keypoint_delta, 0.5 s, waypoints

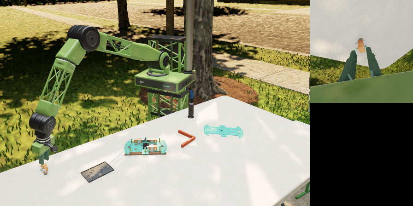R -589 802 1077, -19 98 6, -30 0 -95, 27. Base. Camera 1641, -1 41 91, 100 2 0

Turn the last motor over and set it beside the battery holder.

R578542475382434532385434540 B500500500
